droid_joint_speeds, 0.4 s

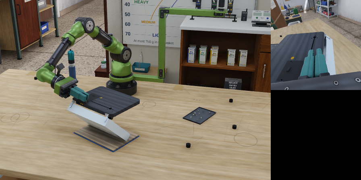R joints 27 45 6 81 37 102 22, 518 3 194, 24 93 -28, 97 -25 1, 6. Camera 1824 575 840, -88 -24 -40, -26 97 -1

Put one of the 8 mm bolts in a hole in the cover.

[0.00, 0.01, 0.00, 0.00, 0.01, -0.01, 0.00, 1.00]
